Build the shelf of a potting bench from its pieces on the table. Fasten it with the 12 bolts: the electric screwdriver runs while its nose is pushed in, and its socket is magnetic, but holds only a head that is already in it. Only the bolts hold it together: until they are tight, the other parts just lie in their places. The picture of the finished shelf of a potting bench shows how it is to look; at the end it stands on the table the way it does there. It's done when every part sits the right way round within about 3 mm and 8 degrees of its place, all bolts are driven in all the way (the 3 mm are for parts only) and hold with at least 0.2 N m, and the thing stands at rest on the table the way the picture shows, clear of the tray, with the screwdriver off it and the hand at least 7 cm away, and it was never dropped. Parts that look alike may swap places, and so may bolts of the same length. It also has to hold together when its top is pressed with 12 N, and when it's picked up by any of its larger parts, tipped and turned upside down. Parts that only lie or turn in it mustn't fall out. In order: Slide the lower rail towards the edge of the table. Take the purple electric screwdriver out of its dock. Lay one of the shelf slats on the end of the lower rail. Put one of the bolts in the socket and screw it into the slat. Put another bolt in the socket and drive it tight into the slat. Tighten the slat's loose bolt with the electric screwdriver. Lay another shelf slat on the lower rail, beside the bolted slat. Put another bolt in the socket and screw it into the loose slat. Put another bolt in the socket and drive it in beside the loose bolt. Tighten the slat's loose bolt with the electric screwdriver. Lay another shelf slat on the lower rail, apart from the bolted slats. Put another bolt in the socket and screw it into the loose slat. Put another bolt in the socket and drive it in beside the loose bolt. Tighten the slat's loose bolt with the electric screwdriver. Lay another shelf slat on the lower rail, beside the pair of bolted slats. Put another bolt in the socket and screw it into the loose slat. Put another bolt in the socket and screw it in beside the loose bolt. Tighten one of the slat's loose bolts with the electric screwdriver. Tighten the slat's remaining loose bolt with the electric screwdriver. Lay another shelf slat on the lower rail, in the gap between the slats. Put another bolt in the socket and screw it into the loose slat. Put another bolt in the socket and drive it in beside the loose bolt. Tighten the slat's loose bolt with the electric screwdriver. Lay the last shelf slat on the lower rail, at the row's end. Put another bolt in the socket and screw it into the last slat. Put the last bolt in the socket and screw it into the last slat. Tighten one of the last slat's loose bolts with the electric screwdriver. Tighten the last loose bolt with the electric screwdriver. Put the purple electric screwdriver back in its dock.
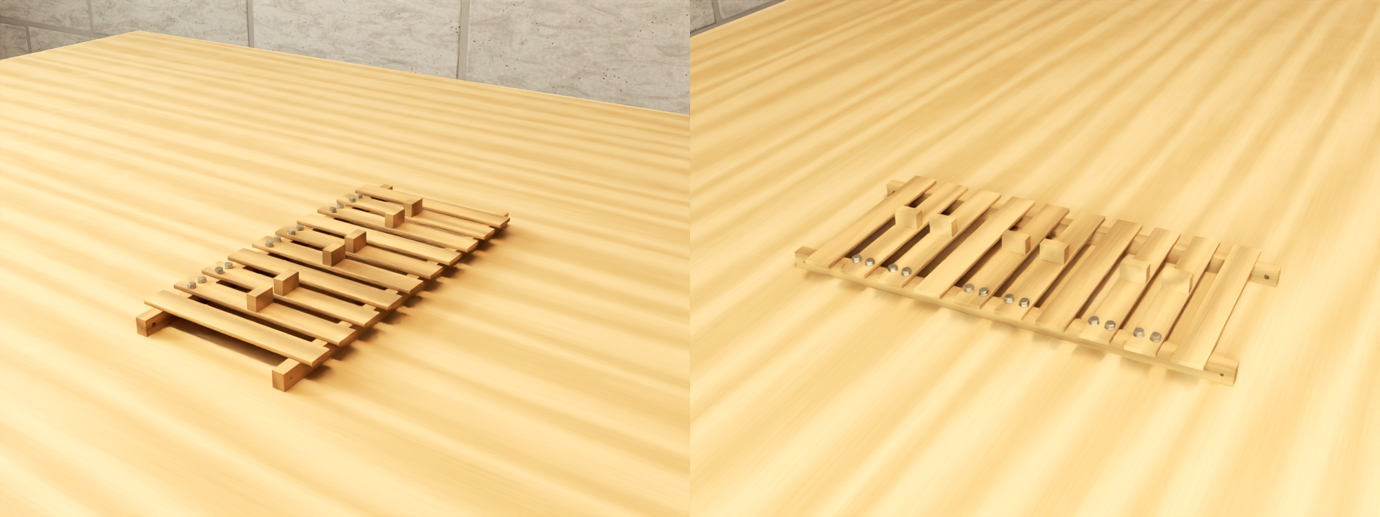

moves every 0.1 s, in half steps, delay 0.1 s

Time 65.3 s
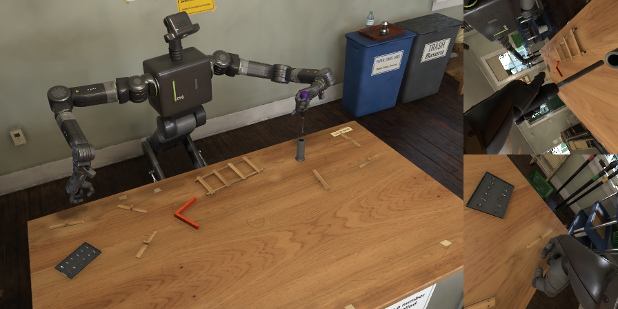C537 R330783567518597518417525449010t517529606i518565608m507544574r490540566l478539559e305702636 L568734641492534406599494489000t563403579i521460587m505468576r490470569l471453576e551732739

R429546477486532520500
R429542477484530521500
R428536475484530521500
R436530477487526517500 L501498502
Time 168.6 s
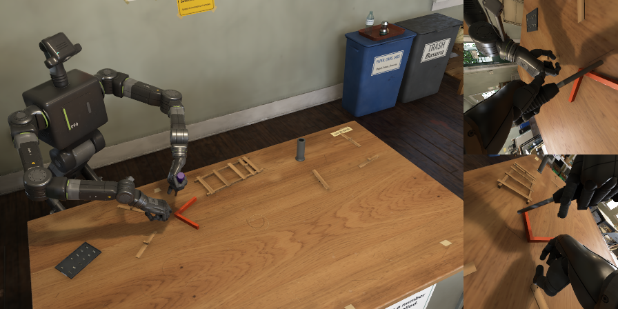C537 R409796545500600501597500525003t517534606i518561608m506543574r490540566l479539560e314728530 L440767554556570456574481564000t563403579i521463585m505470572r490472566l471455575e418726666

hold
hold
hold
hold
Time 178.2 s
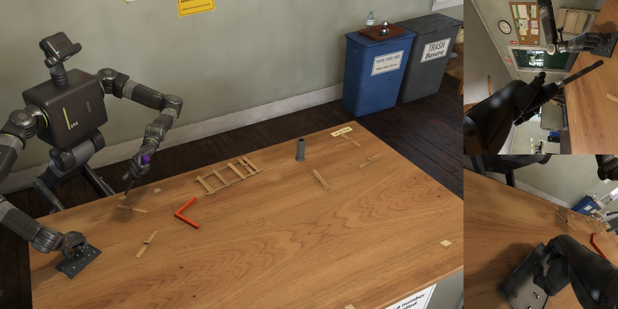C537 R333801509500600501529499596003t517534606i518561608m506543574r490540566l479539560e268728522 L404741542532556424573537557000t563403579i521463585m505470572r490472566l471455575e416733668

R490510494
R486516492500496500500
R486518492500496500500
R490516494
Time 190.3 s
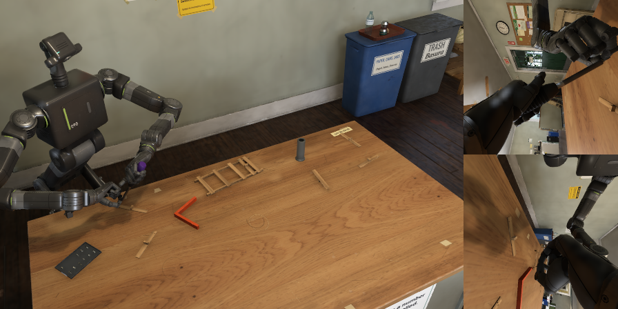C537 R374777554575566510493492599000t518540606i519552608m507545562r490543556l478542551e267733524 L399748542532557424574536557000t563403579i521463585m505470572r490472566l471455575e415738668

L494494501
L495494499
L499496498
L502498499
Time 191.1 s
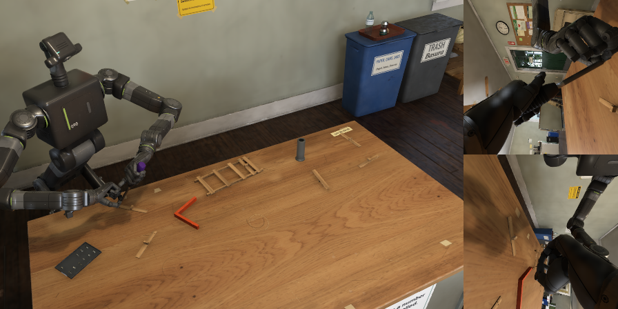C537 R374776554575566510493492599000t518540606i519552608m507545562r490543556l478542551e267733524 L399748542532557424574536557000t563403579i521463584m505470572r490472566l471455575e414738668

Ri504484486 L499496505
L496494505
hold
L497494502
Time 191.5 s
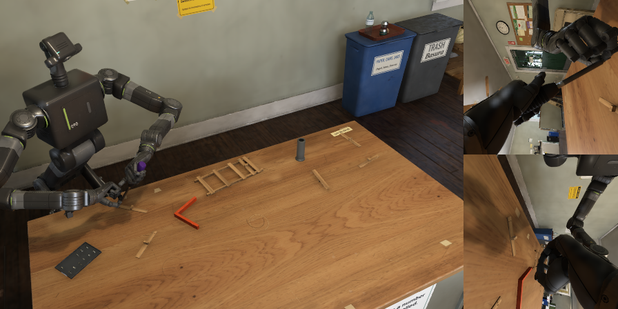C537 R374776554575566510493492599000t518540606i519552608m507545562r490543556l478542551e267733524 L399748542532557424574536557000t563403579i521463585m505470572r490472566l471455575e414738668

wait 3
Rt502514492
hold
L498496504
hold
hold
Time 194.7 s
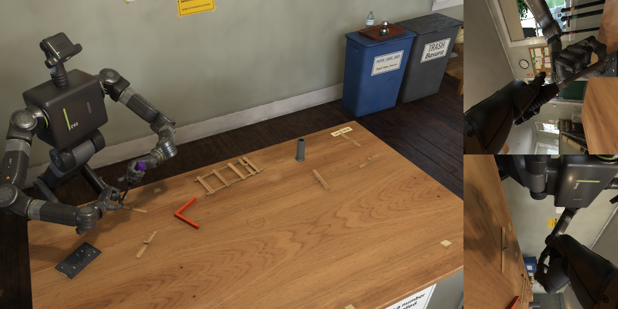C537 R375776556563556553456469584000t518540606i519552608m507545562r490543556l478542551e284743527 L394745540496536407587547514000t564403579i521463584m505470572r490472566l471455575e404752660

R501500502517474497500 L490490499482526501500
R501498502515476498500t501514492 L489488502483524503500
R499498503512480500500 L490490503485518502500
hold
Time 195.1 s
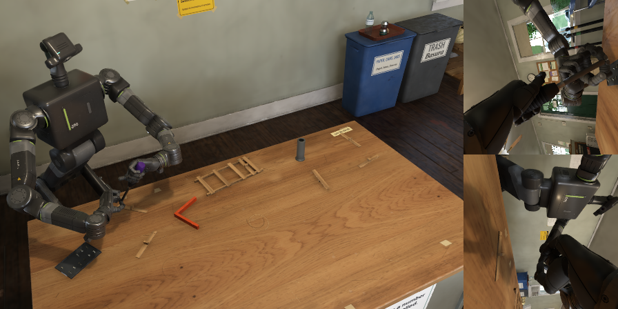C537 R375776556554548569442462572000t518540606i519552608m507545562r490543556l478542551e295747531 L392744539479525406587548493000t564403579i521463584m505470572r490472566l471455575e400751653

hold
R499498505500498500500 L499496503500500500500
hold
hold
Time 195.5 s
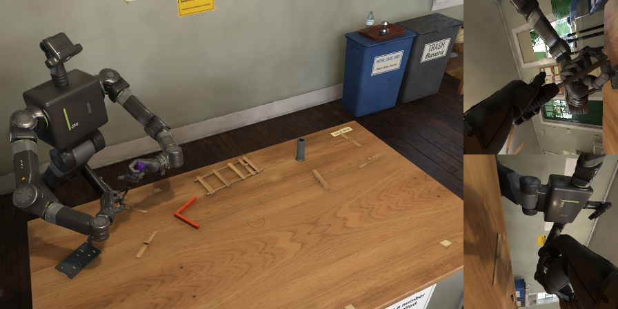C537 R374776556550546573438459567000t518540606i519552608m507545562r490543556l478542551e298747532 L391744539474522406587548488000t564403579i521463584m505470572r490472566l471455575e399750651

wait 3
L498498501
hold
Rt501513493i504485488 L497500502
Rt500506497i501493495
Rt500499500i500501500
hold
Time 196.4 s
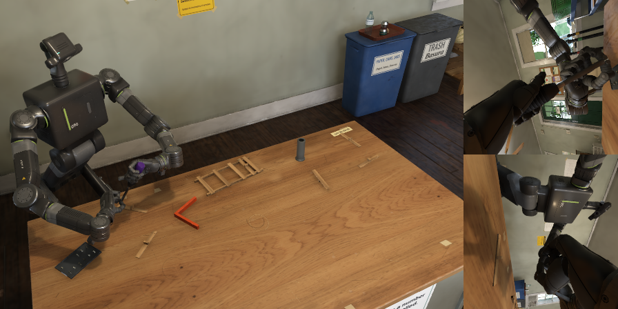C537 R374776556550546574438459567000t518540606i519552608m507545562r490543556l478542551e299747532 L391744539474523406587548488000t564403579i521463584m505470572r490472566l471455575e399751651

Rt500498500i500502500
Rt500497500i500503500
Rt499495500i499504500
Rt499493501i499507500m500499505r500500503l500499504 L499496503
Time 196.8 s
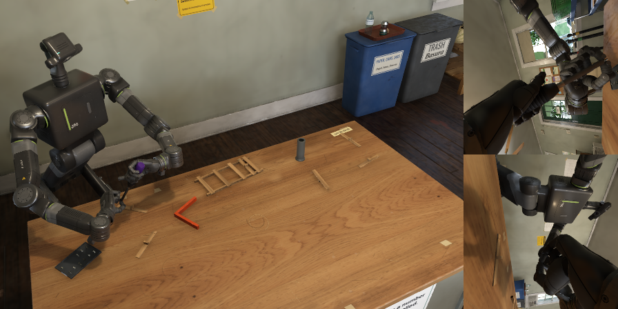C537 R374776556550546574438459567000t519537606i519554608m507545562r490543556l478542551e299747532 L391744539474522406587548488000t564403579i521463584m505470572r490472566l471455575e399751651

Rt499493501m500498507r500499503l500499503
R499498503t500497500m500499508r500498507l501498506
Rt500502500i500501500m500500506r500499503l500500503
Rm500500502r500500502l500500503
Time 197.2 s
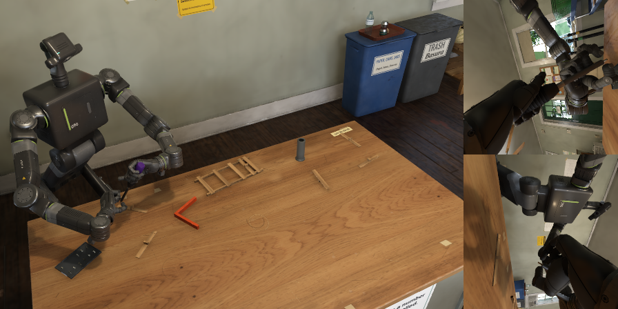C537 R374776556550546574438459567006t518531607i518560608m507543570r490541561l478540555e299747532 L391744539475522406587548488000t564403579i521463584m505470572r490472566l471455575e399751651

Rm500500502r500500502l500500502
Rm500500502
hold
Rm500500502r500500502l501500501
Rr500500502
hold
Rr500499501l500499501 B504505506
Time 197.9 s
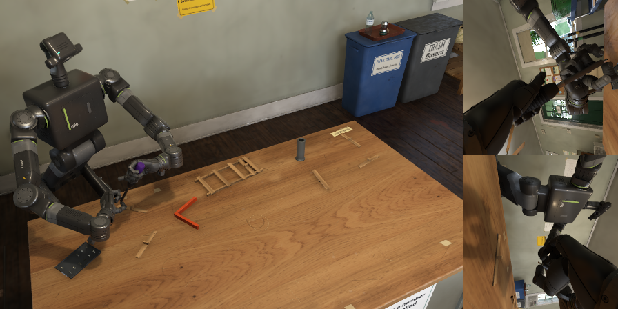C537 R374776556550546574438459567003t518534607i518561608m507543574r490541565l479540559e299747532 L391744539475522406587548488000t564403579i521463584m505470572r490472566l471455575e399751651

B511514517
Rr500500501 B519526530
B526537541
B531545550
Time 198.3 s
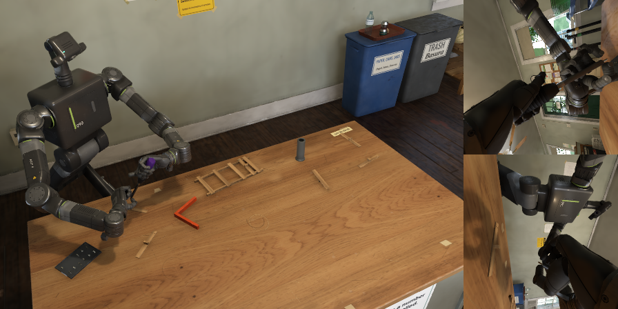C537 R388776563546546576434459563003t518534607i518561608m507543574r490540566l479539560e311747534 L405744547481522404587548493000t564403579i521463584m505470572r490472566l471455575e405751657

B535551556
B537554560
B536553559
B533549555
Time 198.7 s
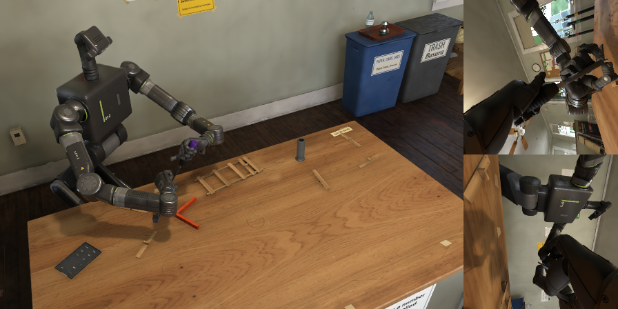C537 R426776588532546583425459552004t518533607i518561608m507543574r490540566l479539560e352747546 L446744575496522402587549508000t564403579i521463584m505470572r490472566l471455575e426751682

B530543548
B525535540
B517524528
B509512515
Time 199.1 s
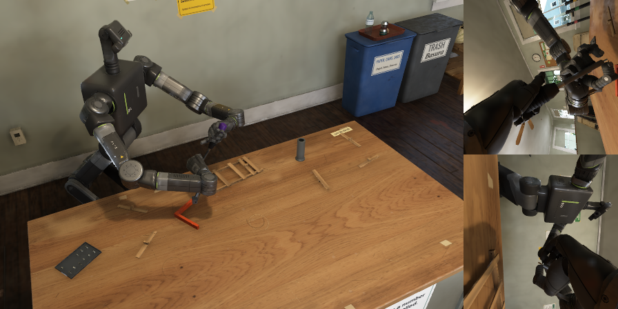C537 R453776613521546586419459541003t518533607i518561608m507543574r490540566l479539560e387747562 L474744602509521403585549519000t564403579i521463584m505470572r490472566l471455575e441751707

hold
hold
hold
hold
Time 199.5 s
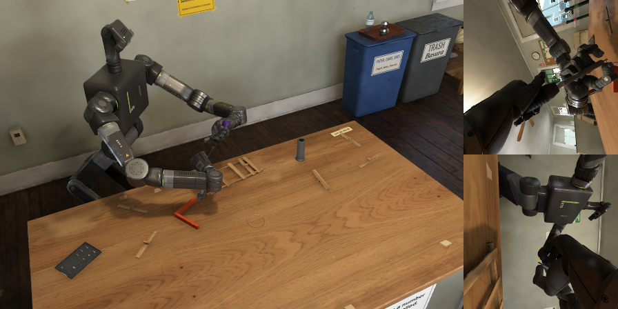C537 R454776614520546587418459540003t518533607i518561608m507543574r490540566l479539560e393747565 L475744605511522403585548520000t564403579i521463584m505470572r490472566l471455575e443751712

hold
hold
hold
hold
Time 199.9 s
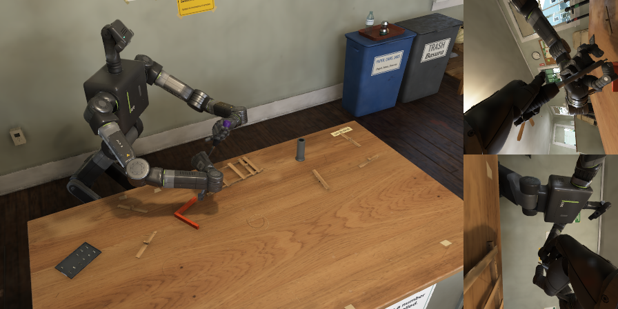C537 R455776615519546587418459540003t518533607i518561608m507543574r490540566l479539560e393747565 L476744605511522403585549520000t564403579i521463584m505470572r490472566l471455575e443751712

hold
hold
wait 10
R499498503498502501500 L500494507502498499500
R503500501498506504500 L505486516502492496500
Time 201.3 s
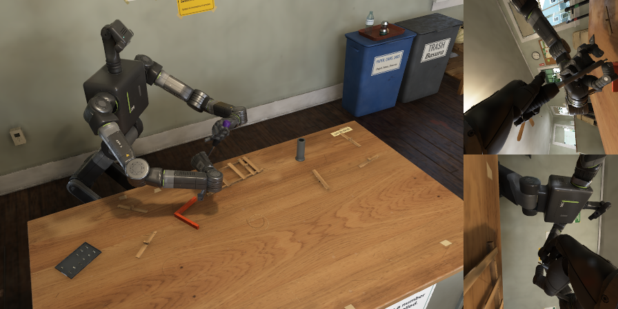C537 R455776615519546587418459540003t518533607i518561608m507543574r490540566l479539560e393747565 L476744605511522403585548520000t564403579i521463584m505470572r490472566l471455575e443751712

R505504501496514509500 L510478529508486493500
R512506505493522516500 L518470543510478490500
R515508505490528519500 L522466554513472486500
R519508505490532522500 L527466558514468485500
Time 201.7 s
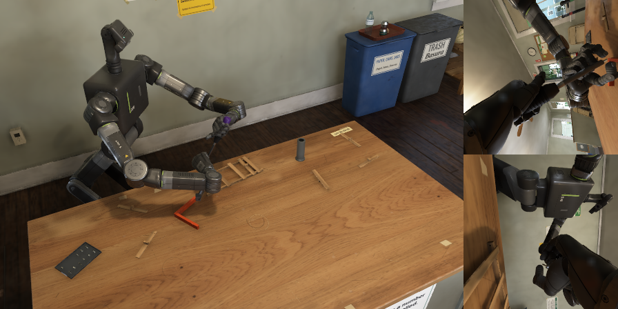C537 R456777615524550584424456548003t518534607i518561608m507543574r490540566l479539560e391748564 L479741609520525405585544530000t564403579i521463584m505470572r490472566l471455575e445751720

R519510505490534522500 L528472560514468485500
R521508504490534522500 L530480559514468485500
R524508505490532522500 L531490561513468483500
R524508505490532522500e485492486 L530498559513466483500
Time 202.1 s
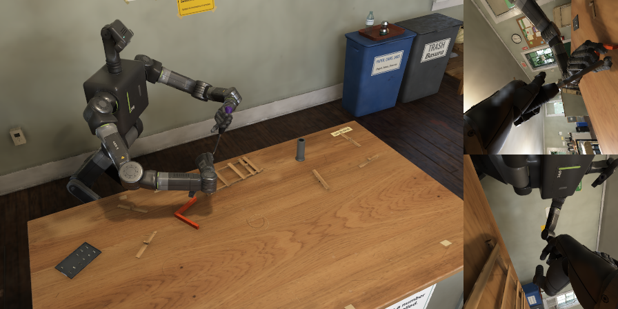C537 R461780615533560573444450566003t518534607i518561608m507543574r490540566l479539560e387749561 L485737621543530415580531551000t564403579i521463584m505470572r490472566l471455575e447748736

R522508506490532522500 L530510559516466484500
R521506504490534522500 L530516559516466484500
R521508504490534522500 L531524561516466484500
R520510507490532522500 L529534557514468485500e490478554
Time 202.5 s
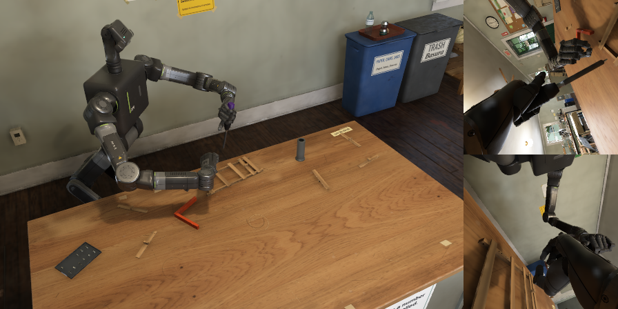C537 R466782615537570561468448579003t518534607i518561608m507543574r490540566l479539560e384747558 L493738633565532431568516571000t564403579i521463584m505470571r490472566l471455575e447742751

R520508507490532519500 L528544556514468485500
R523506508490532519500 L528554556514468485500
R524508505490534522500 L526560552514470485500
R524510505490534522500e507478492 L522560543510476490500
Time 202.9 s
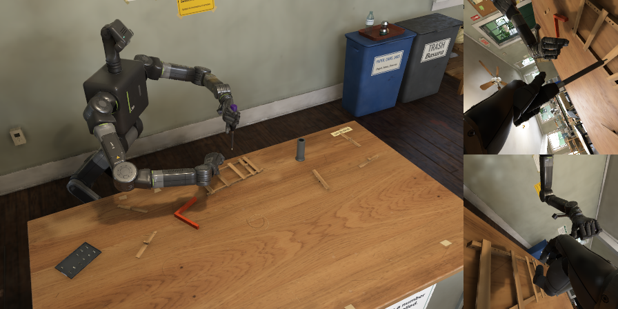C537 R470785615538579548494451587003t518534607i518561608m507543574r490540566l479539560e382746557 L500747644581529450552502585000t564403579i521463584m505470571r490472566l471455575e444740760

R524510505490532522500 L514556529508484493500
R524510505490532522500 L506548515
R524510505490532522500 L500532504
R524512505488534523500 L498516501
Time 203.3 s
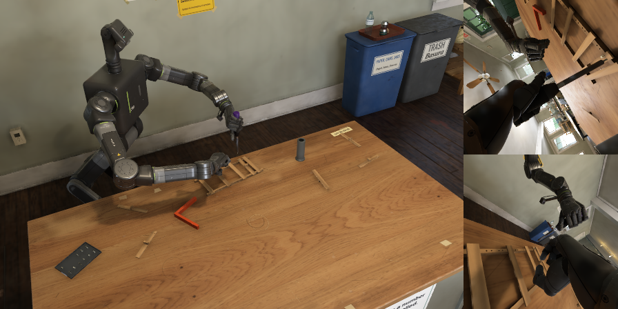C537 R475788616534588534521458588003t518534607i518561608m507543574r490540566l479539560e384741556 L503759651588527461542495591000t564403579i521463584m505470571r490472566l471455575e439749761

R524510505490532522500
R525508507490532522500
R524510505490532522500
R523510503490532522500e543450510
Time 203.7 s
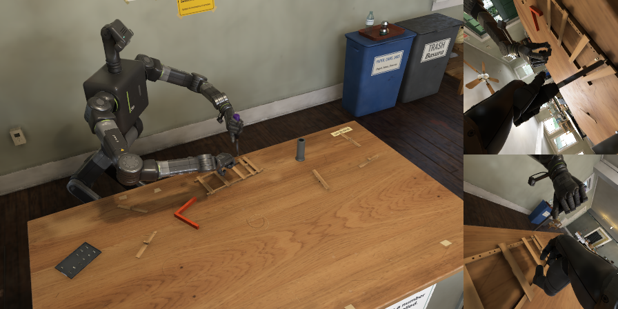C537 R480791616525595521546470583003t518534607i518561608m507543574r490540566l479539560e389735556 L503761651588527461542495591000t564403579i521463584m505470571r490472566l471455575e438750761

R523510503490534522500
R525508504490534522500
R527508507490532522500
R526506506490532522500
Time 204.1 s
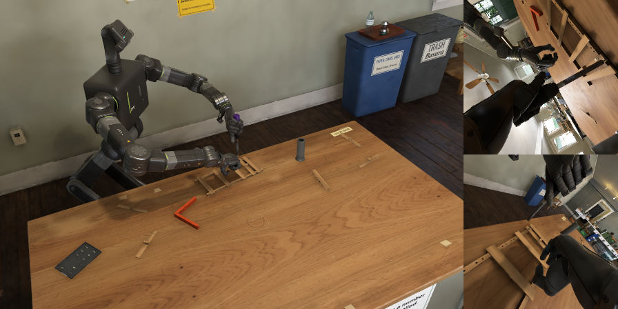C537 R484794616513599510567484573003t518534607i518561608m507543574r490540566l479539560e398726559 L504761651588527461542495591000t564403579i521463584m505470571r490472566l471455575e438751761

R521506504490528519500
R515502503492522514500
R510502501493514508500
hold
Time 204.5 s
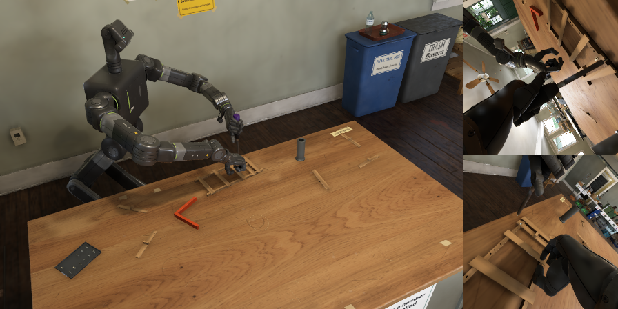C537 R488796617501600502581498559003t518534607i518561608m507543574r490540566l479539560e406720565 L504761651588527461542495591000t564403579i521463584m505470571r490472566l471455575e438751761

hold
hold
hold
hold
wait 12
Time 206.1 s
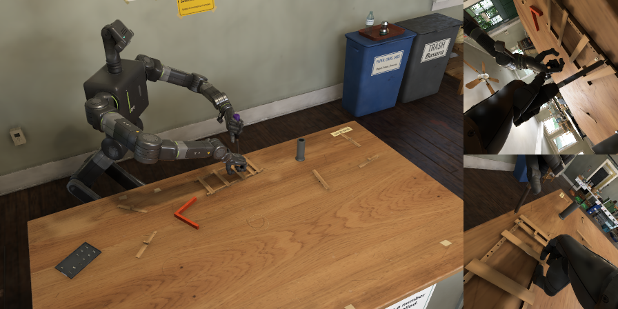C537 R489796616500600500582500557003t518534607i518561608m507543574r490540566l479539560e407719566 L504761651588527461542495591000t564403579i521463584m505470571r490472566l471455575e438750761

hold
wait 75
L499496494
L502496487
L505496481
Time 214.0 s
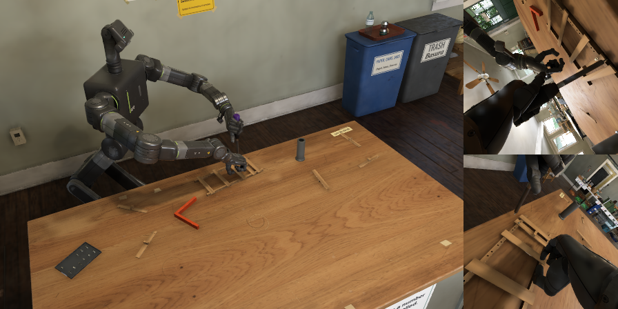C537 R489796616500600500582500557003t518534607i518561608m507543574r490540566l479539560e407719566 L504761651588527461542495591000t564403579i521463584m505470571r490472566l471455575e438751761

R498498501 L509496479e511496480
L508496477
L510496481
L505498485
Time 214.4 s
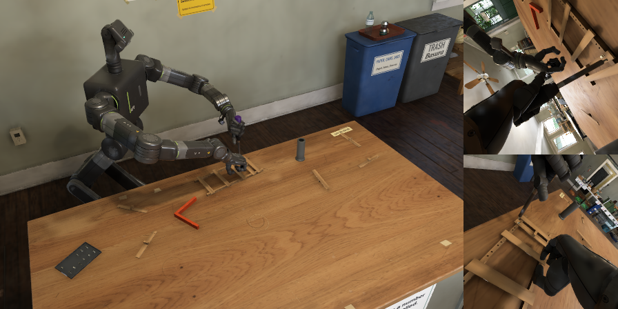C537 R489796617500600500582500557003t518534607i518561608m507543574r490540566l479539560e407719566 L506761647588527461542495591000t564403579i521463584m505470571r490472566l471455575e440751757

hold
L499496498
hold
hold
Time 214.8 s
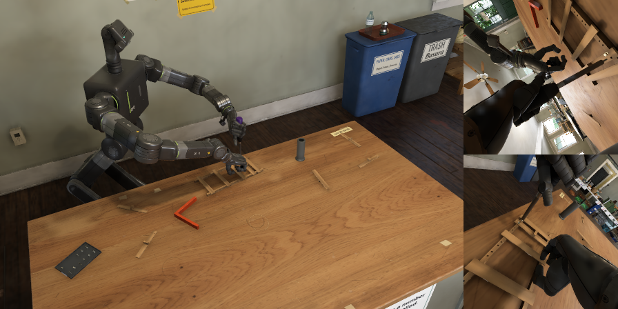C537 R489796617500600500582500557003t518534607i518561608m507543574r490540566l479539560e407719566 L507761645588527461542495591000t564403579i521463584m505470571r490472566l471455575e441751754

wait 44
L497500502
L498504504
L498506504
hold
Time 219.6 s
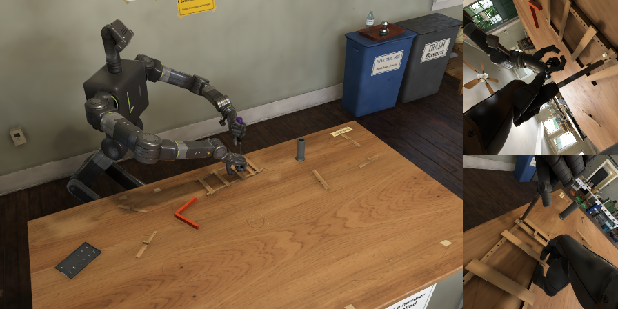C537 R489796617500600500582500557003t518534607i518561608m507543574r490540566l479539560e407719566 L507762645588527461542495591000t564403579i521463584m505470571r490472566l471455575e441751755

L497502502
L497502499
L497502499
hold
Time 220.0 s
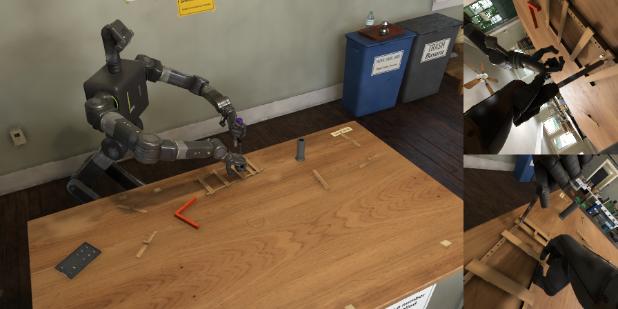C537 R489796617500600500582500557003t518534607i518561608m507543574r490540566l479539560e407719566 L507763645588527461542495591000t564403579i521463584m505470571r490472566l471455575e441751755

hold
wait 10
L499498503
hold
L500498504
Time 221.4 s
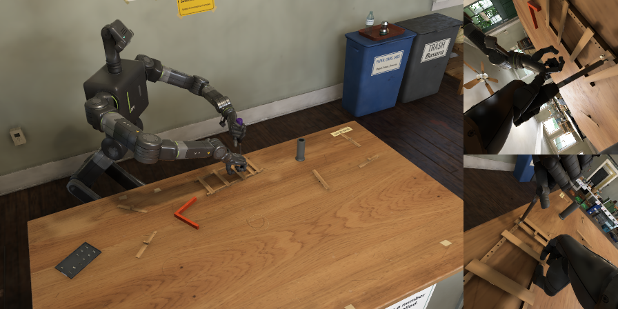C537 R489796617500600500582500557003t518534607i518561608m507543574r490540566l479539560e407719566 L507763645588527461542495591000t564403579i521463584m505470571r489472566l471455575e441751755

hold
hold
L497498499
L496496498
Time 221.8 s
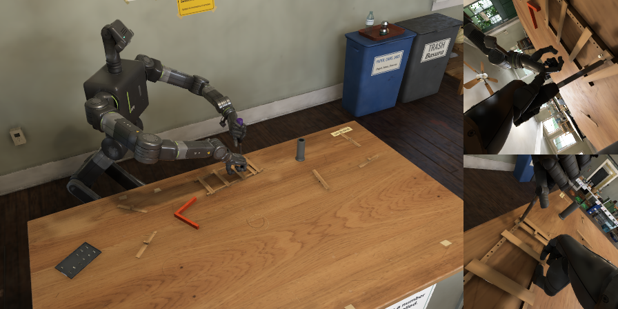C537 R489796617500600500582500557003t518534607i518561608m507543574r490540566l479539560e407719566 L507764646588527461542495591000t564403579i521463584m505470571r490472566l471455575e441751755

L495496499e502496499
hold
hold
hold
